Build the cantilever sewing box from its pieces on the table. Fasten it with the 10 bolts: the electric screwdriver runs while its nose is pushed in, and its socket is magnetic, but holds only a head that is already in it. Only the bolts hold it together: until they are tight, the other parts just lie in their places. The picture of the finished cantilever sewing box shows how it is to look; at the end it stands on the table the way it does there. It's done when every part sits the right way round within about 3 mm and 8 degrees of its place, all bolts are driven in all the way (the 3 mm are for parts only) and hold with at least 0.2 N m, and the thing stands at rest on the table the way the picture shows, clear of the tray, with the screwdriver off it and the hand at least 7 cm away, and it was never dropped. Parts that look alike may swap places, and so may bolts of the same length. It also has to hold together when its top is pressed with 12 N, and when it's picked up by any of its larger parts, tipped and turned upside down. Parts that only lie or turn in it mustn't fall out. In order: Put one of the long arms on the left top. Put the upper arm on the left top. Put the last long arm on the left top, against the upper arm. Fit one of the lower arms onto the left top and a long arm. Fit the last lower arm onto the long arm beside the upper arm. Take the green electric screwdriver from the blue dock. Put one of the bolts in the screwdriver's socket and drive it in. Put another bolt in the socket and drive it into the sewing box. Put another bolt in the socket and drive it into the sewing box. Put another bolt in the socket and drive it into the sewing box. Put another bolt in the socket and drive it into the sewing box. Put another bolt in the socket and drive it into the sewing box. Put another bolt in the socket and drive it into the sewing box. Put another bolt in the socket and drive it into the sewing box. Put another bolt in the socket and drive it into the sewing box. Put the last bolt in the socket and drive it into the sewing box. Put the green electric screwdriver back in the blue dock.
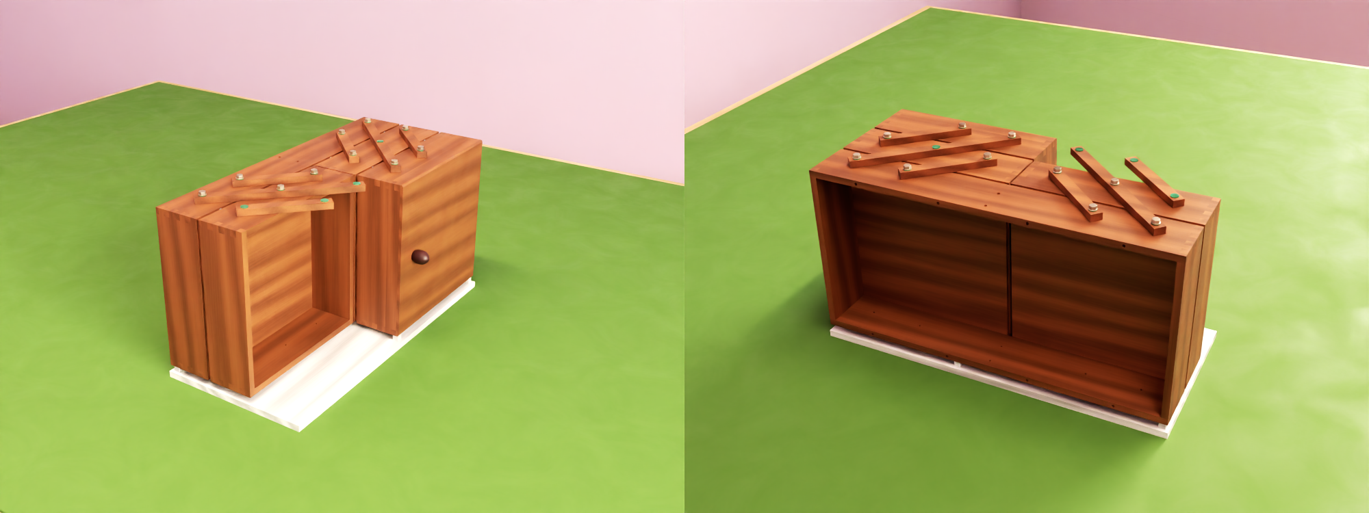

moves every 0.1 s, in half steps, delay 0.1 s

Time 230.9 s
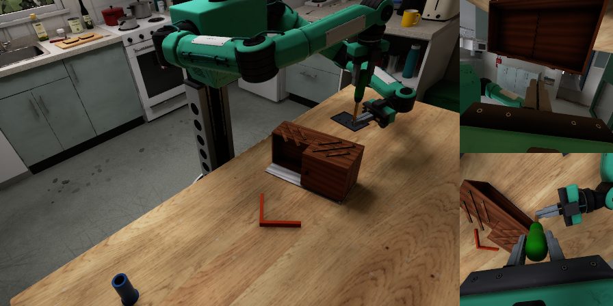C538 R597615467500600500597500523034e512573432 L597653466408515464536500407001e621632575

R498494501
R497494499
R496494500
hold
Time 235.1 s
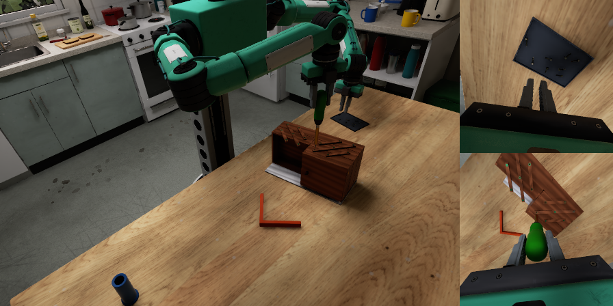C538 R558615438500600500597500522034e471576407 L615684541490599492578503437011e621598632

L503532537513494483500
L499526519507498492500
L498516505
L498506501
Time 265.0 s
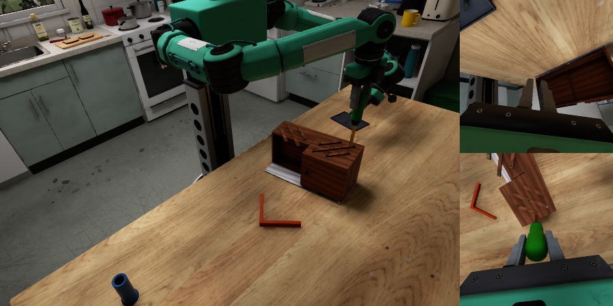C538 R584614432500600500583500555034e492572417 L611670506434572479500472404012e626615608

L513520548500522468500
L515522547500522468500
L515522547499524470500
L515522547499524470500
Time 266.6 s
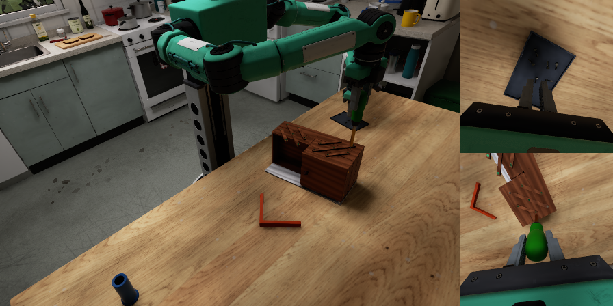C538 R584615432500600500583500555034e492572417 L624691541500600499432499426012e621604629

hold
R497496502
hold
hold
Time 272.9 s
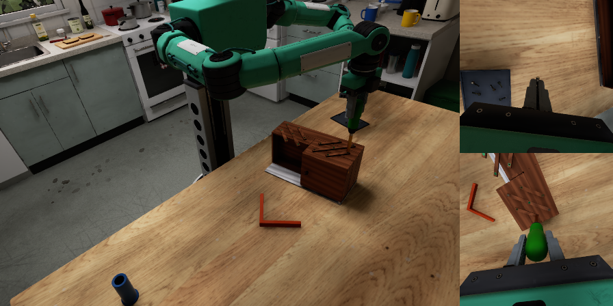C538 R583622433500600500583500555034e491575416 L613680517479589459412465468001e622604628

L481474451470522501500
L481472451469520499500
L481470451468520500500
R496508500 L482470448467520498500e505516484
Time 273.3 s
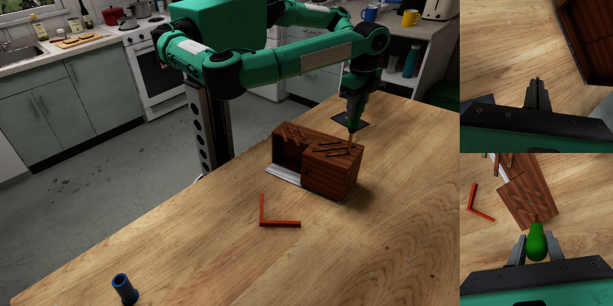C538 R583622433500600500583500555034e491575416 L609674506471578445409460491001e622606627

L484472447469518497500
L486472446468516495500
L484470447466516496500
R496508500 L480472449466516496500
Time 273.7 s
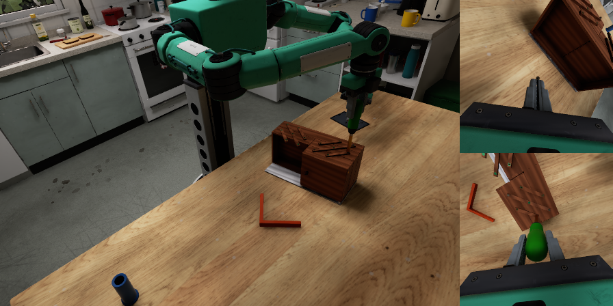C538 R583622433500600500583500555034e491576416 L606669494464564432408463513001e622610623

L481472451467514494500
L481470451466512492500
L481470451466512492500
L484470452466512492500
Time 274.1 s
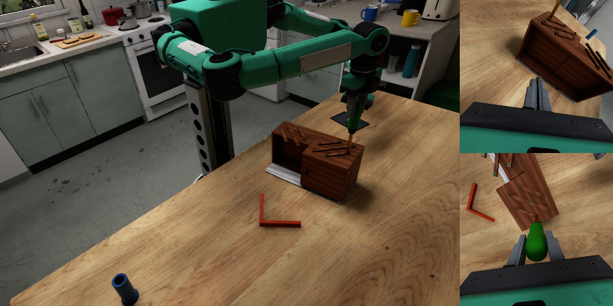C538 R583622433500600500583500555034e491576416 L602662484459547422409472531001e621618619

L484470452464510493500
L483470450464508493500
L481470451466508492500e474560462
L483472454467506491500
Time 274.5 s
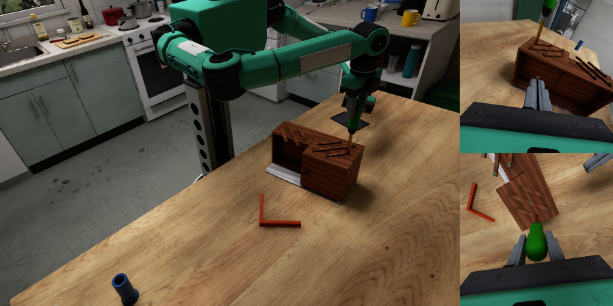C538 R583622433500600500583500555034e491576416 L599656473455528415411487544001e616631613

L485478465473504492500
R497508502 L489482476479504496500
L496488489489502497500
hold
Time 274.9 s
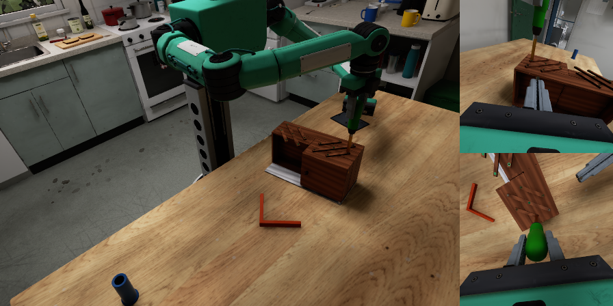C538 R583622433500600500583500555034e491576416 L597652466452514413412500548001e611641607

hold
R497508499
hold
hold
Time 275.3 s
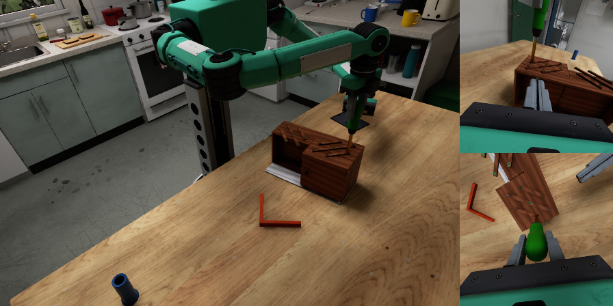C538 R583622433500600500583500555034e491576416 L597652466453514413412500548001e610642606

hold
hold
hold
hold
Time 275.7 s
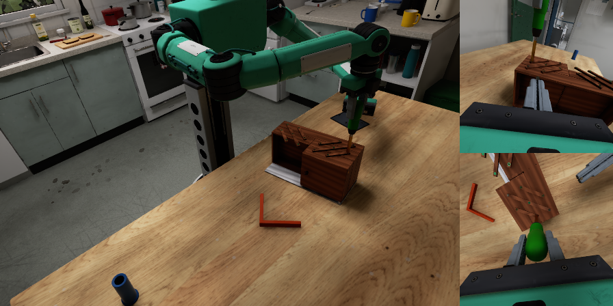C538 R583623433500600500583500555034e491576416 L597652466453514413412500548001e610642606

hold
R498508501
hold
hold
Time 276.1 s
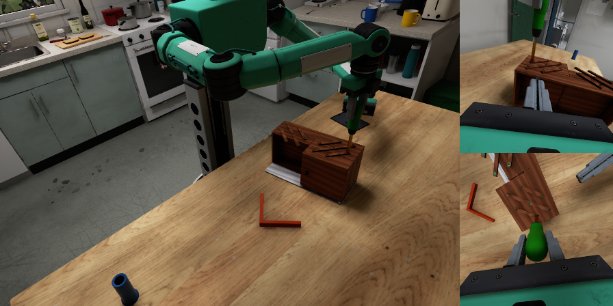C538 R583623433500600500583500555034e491576416 L597652466453514413412500548001e610642606

hold
hold
hold
hold
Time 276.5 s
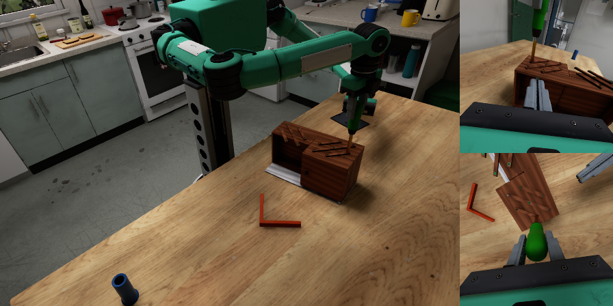C538 R583623433500600500583500555034e491576416 L597652466453514413412500548001e610642606

hold
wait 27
R496504500
R496470500
R493426499
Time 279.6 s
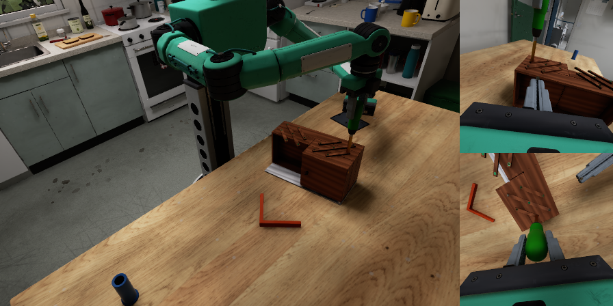C538 R583622433500600500583500555034e491576416 L597652466453514413412500548001e610642606

R496412505
R499428514499496498500
R511458535500490500500
R523478556500484500500
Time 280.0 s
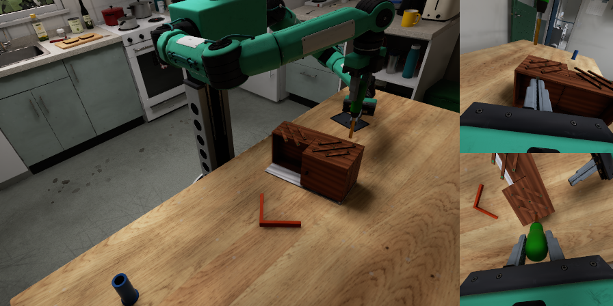C538 R583607435500600500582500557034e492569417 L597652466453514413412500548001e610642607

R531492572500480500500
R535500582499476498500
R536500583499474498500
R534496580500476500500
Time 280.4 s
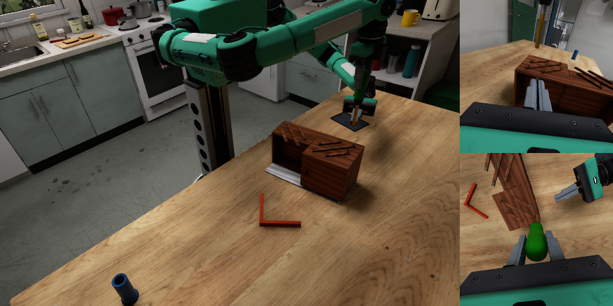C538 R591607450500600500572500569034e501567423 L597652466453514413412500548001e610642606

R529494567500480500500 L496498500
R522496552501484497500
R514496536501488497500
R506496522500494500500
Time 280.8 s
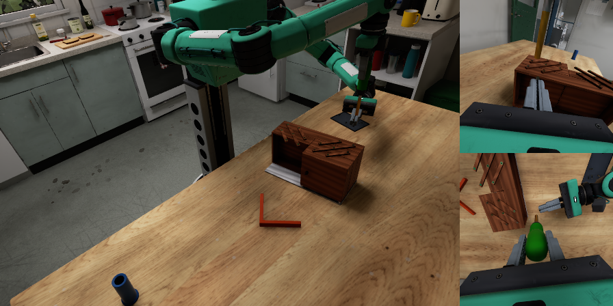C538 R597606464501600500562500579034e510567431 L597652466453514413412500548001e610642606

R501496511500496500500
hold
hold
hold
hold
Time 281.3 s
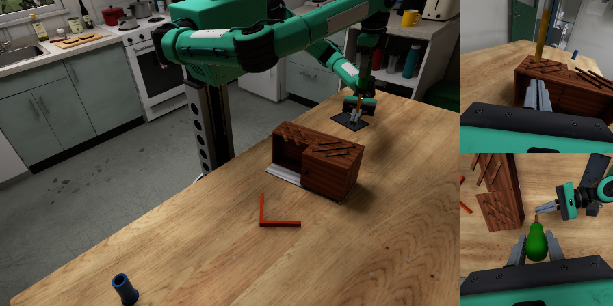C538 R598606466501600500559500580034e511566433 L597652466453514413412500548001e610642606

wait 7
R495502503
R491512505
R491522505
R491526505
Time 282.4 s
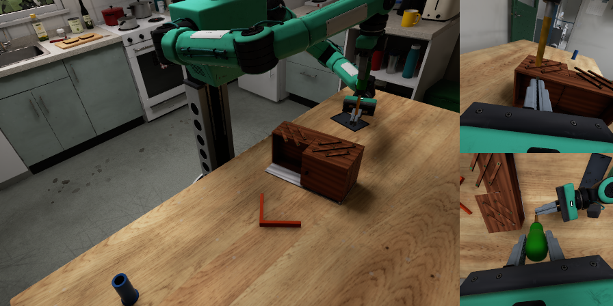C538 R598608466501600500560500580034e511567432 L597652466453514413412500548001e610642606

R494520506
R495512503
R497508502
R496508500
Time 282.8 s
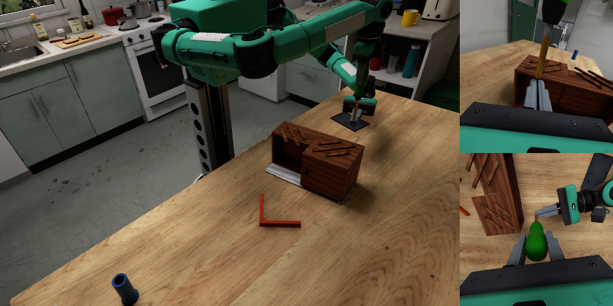C538 R597613467501600500559500580034e511570432 L597652466453514413412500548001e610642606

R497508502
R497508502
R498508501 L497492499
hold
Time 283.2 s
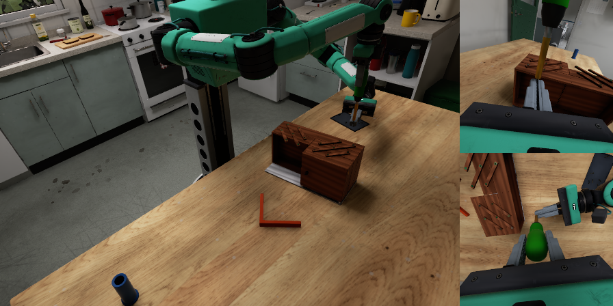C538 R597614467500600500559500580034e511571432 L597653466453515413412500548001e611641606

R497506502
R497508502
R497508502
hold
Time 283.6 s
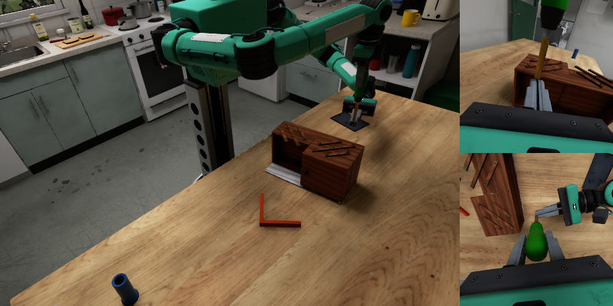C538 R597615467500600499559500580034e511571432 L597653466453515413412500548001e611641606

R497504502
R497500502
R497496502
R497496502
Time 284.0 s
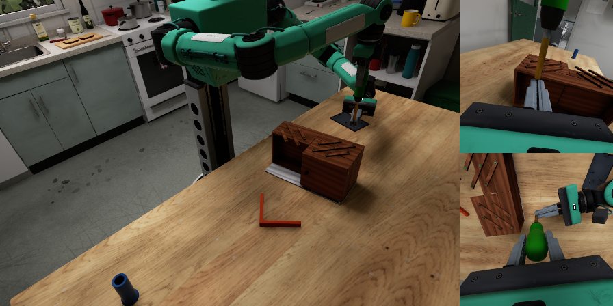C538 R597614467500600499559500580034e511571432 L597653466453515413412500548001e611641606

R497498502
hold
hold
hold
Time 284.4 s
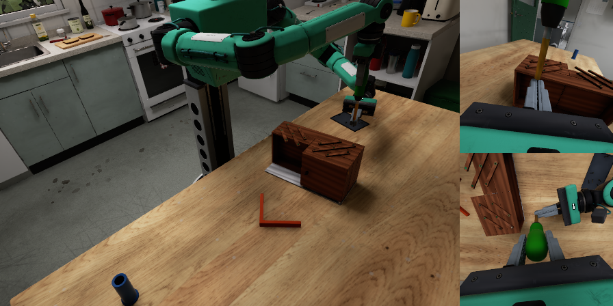C538 R597614467500600500559500580034e511570432 L597652466453514413412500548001e611641606

hold
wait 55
R496500500 L497494499498500501500
R496492500 L495494498493500504500
R497484499 L495496498488500507500
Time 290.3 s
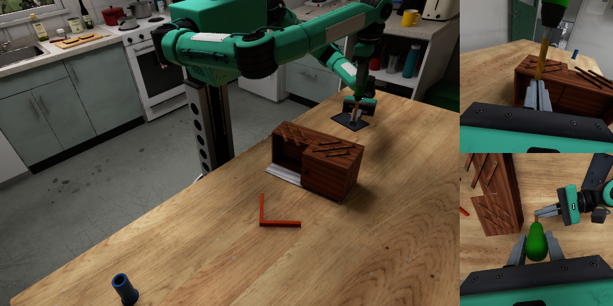C538 R597614467501600500559500580034e511570432 L597652466453514413412500548001e610642606

R499474498 L495498498486500508500
R502464495 L496500498488500507500
R502468495 L496500498490500503500e486518492
R501474497
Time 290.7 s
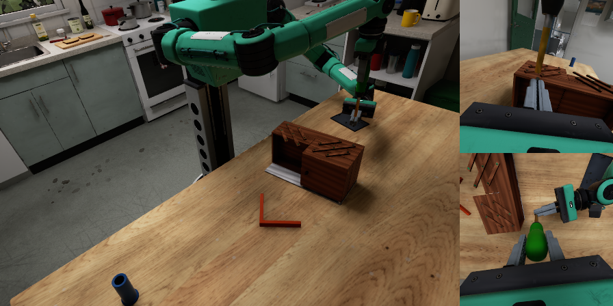C538 R598609466500600500560500580034e511568433 L597652466452504412412500548001e605648605

R499484498 L498498501500500500500
hold
hold
L496498500
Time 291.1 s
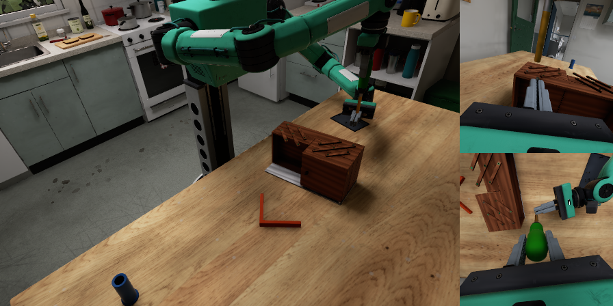C538 R598606466500600500559500580034e512566433 L597652465452502412412500548001e605649605

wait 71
R495504503
R493514504
R491522505
R490524503
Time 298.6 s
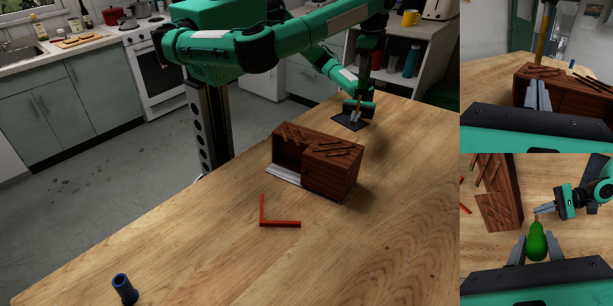C538 R598608466501600500559500580034e512567433 L597652466452502412412500548001e605649605

R492518502
R494510501
R494506501
R493506499
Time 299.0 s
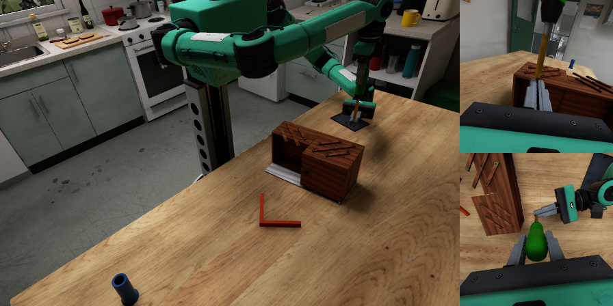C538 R597613467501600500559500580034e511570432 L597652465452502412412500548001e605649605

R495504498
R497504499
R497506499
R496508500
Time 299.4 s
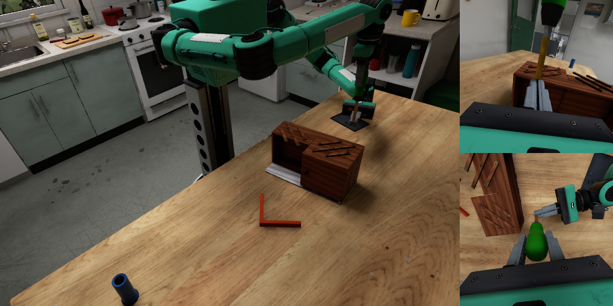C538 R597614467501600500559499580034e511571431 L597653465452502412412500548001e605649605

hold
R496506500
R496506500
R497504502501500502500
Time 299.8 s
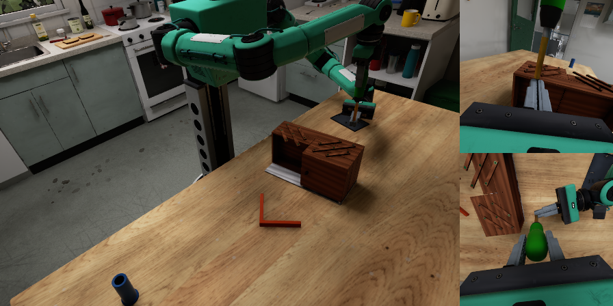C538 R597615466501600500560500580034e510571431 L596653466452503412412500548001e605648605

R497500502
R497498502
R496494500
R496492500
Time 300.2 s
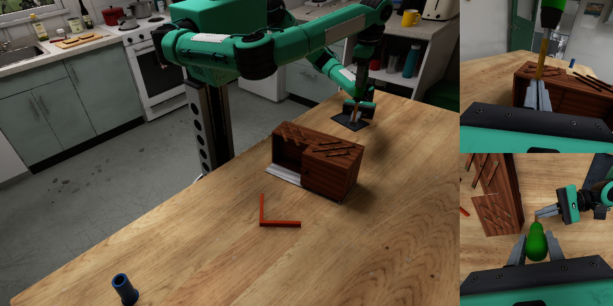C538 R597614466500600500560500580034e511571431 L597652466452503412412500548001e605648605

hold
hold
hold
hold
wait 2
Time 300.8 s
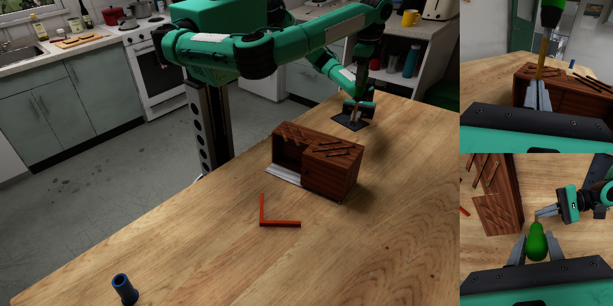C538 R597614466500600500560500580034e511570431 L597652466452502412412500548001e605649605

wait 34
L497498499500500500514
L497498499500500500509
hold
hold
L497498502
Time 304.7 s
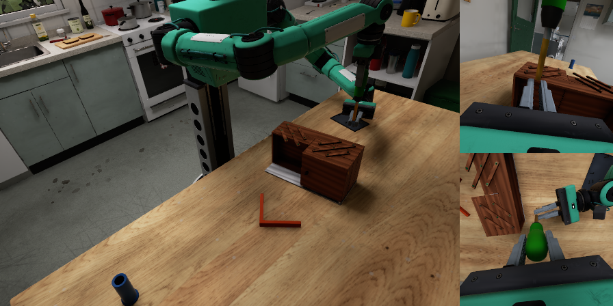C538 R597614466500600500560500580034e511571431 L597652465452502412412500548010e605649605

R497488502 L503498510
R496478500 L509498520501500497500
R496468500 L512504537505502493500
R493464499 L513510552511506487500
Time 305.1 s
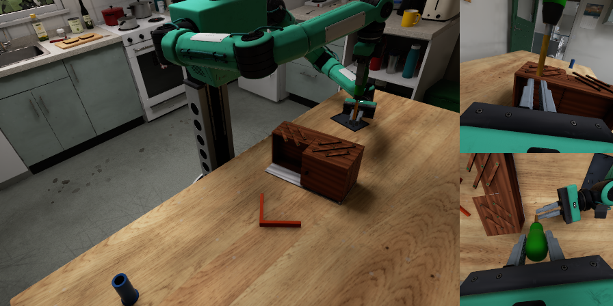C538 R597612466500600500560500580034e511570432 L598652467452502412412500548010e605648607

R484470488 L514518561517510481500
R473480472 L511522560519512478500
R457494448 L506524559522512474500
R443506429 L504524560522512474500
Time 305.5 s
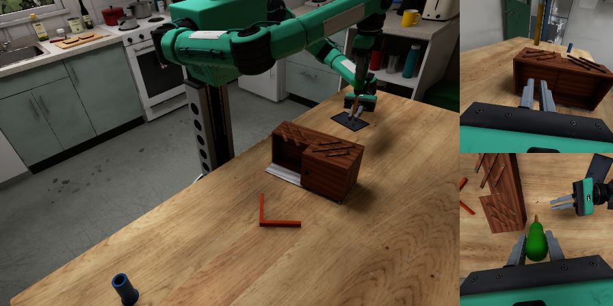C538 R594607464500600500560500580034e508567429 L601656480448518417416506554010e609639616

R433510418 L507526561522512474500e527440531
R432506417 L508528560523512476500
R433506418 L509528561525514475500
R432510421 L511526560524514473500
